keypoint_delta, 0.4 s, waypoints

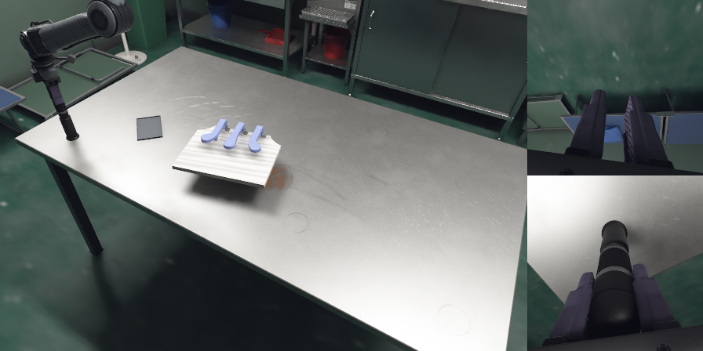R -729 725 1186, -3 100 -2, 64 0 -77, 36. L -1083 716 1050, -26 91 33, -78 0 -63, 22. Base. Camera 900, 1 68 74, 100 -1 0

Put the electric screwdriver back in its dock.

R501503499483500518514500481 L500500499 B500500500
